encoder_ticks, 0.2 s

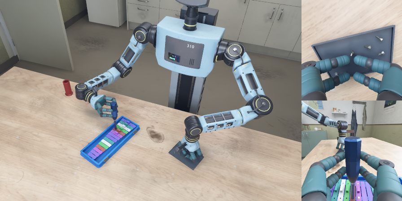R joints 3 26 13 87 112 -93 5, 443 -224 155, 17 98 -5, 99 -17 1, 22, tips 19 -18 129, 19 20 131, -19 21 131, -19 -18 129. L joints 51 44 -74 102 -117 88 -64, 421 181 9, -6 3 -100, -50 -87 0, 6, tips 19 11 109, 19 -11 109, -19 -11 109, -19 11 109. Torso joints 674. Base. Camera 1144 276 987, -68 -29 -67, -42 91 3
2081,2346,2192,3043,3321,990,2107,22,19,-18,129,19,20,131,-19,21,131,-19,-18,129,2633,2553,1206,3213,717,3047,1315,6,19,11,109,19,-11,109,-19,-11,109,-19,11,109,674,0,0,2048

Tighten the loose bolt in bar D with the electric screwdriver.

2081,2346,2190,3038,3319,989,2104,7,19,5,118,19,-18,108,-19,-17,108,-19,17,109,2634,2553,1206,3212,718,3047,1315,6,19,11,109,19,-11,109,-19,-11,110,-19,11,109,674,0,0,2048
